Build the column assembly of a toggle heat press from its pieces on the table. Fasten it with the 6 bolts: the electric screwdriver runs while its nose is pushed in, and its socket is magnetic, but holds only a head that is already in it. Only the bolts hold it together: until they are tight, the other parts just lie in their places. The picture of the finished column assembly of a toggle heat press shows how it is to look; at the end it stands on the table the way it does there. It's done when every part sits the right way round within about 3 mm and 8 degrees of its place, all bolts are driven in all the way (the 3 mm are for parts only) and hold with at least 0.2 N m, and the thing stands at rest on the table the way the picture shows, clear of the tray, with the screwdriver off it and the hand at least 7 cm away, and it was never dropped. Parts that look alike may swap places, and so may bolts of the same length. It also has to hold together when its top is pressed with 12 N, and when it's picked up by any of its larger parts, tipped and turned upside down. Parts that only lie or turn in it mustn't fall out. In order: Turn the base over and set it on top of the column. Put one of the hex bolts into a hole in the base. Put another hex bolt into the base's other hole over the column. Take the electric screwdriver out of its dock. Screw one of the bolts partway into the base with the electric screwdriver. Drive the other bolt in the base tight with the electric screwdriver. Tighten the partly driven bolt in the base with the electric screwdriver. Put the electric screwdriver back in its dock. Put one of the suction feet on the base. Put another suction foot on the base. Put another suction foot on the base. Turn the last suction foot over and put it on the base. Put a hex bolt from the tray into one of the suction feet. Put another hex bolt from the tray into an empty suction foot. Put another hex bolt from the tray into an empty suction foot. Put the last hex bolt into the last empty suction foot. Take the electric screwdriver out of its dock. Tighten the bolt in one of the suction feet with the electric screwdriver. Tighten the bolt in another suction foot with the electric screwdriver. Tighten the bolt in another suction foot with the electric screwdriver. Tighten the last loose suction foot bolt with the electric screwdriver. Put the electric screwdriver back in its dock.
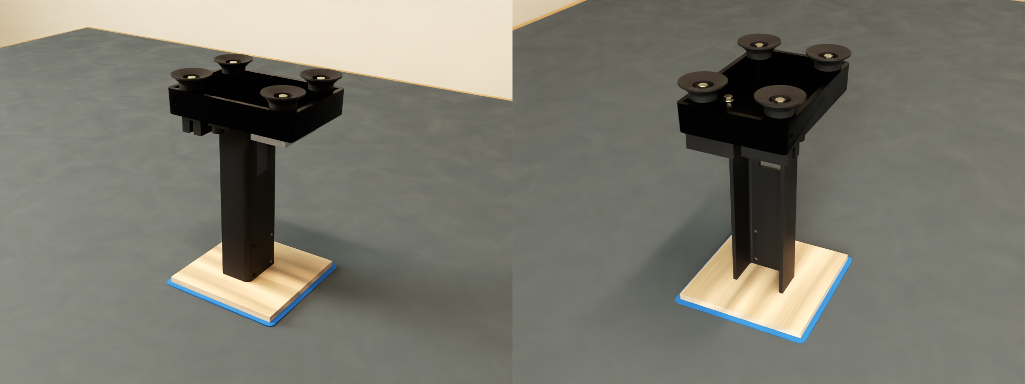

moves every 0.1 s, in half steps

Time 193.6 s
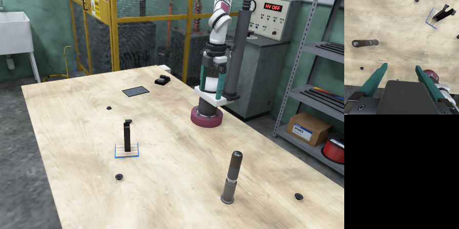C530 R542598470500600499447501585080

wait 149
R498500501
R489500503500504500500
R477500507499508502500
R456500513497516505500
R435500522498524507500
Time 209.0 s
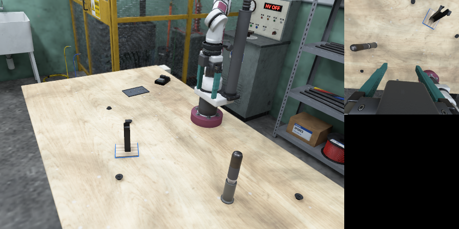C530 R537598471499600498453501588080

R418498533496530507500
R408498542497534509500
R404498550497536511500
R408498555497536511500
R412500562497536511500
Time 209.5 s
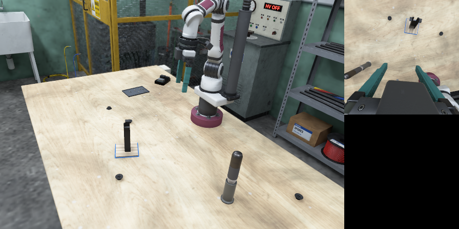C530 R514598483491600496481502598080

R418500567498536513500
R423498569500538513500
R426500574499538511500
R431506575501536510500
R434512572503532510500
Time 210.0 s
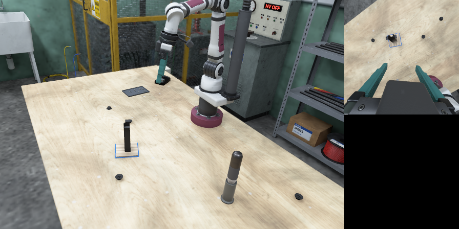C530 R495598499483599497511505599080

R436520565506530507500
R439528562507530502500
R441532560507530502500
R441534560507528502500
R441534562509528502500
